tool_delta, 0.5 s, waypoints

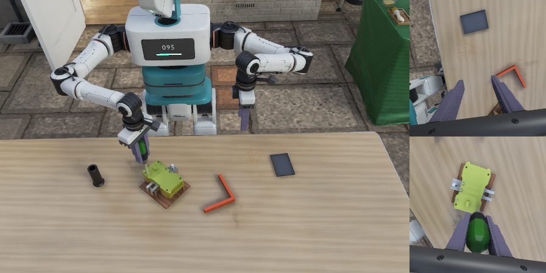R -254 969 776, 0 100 0, -53 0 -85, 32. L 119 898 880, 0 100 0, 4 0 -100, 60. Base. Camera 1173, -2 75 67, 100 3 0

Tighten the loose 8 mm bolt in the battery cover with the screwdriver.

R499500487500499500468 L500501500500500500500 B500500500
